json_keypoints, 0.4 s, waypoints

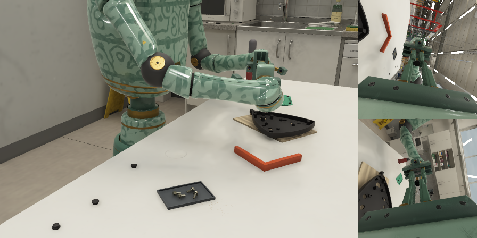R 466 -13 191, -34 94 0, 0 0 100, 12. L 455 12 192, 34 -94 0, 0 0 100, 23. Base. Camera 783 -1113 455, -46 82 -34, 87 49 0
{"right": {"points": [507.2, -125.5, 190.7, 466.1, -12.7, 175.4, 466.1, -12.9, 206.9]}, "left": {"points": [414.2, 125.2, 192.5, 455.4, 12.5, 214.2, 455.3, 12.5, 170.7]}, "base": [0.0, 0.0, 0.000]}

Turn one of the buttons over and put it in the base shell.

{"right": {"points": [507.1, -125.5, 190.8, 466.0, -12.7, 181.2, 466.0, -12.8, 201.3]}, "left": {"points": [416.6, 120.7, 192.8, 457.7, 8.0, 214.5, 457.7, 8.0, 171.0]}, "base": [0.1, 0.3, -0.001]}
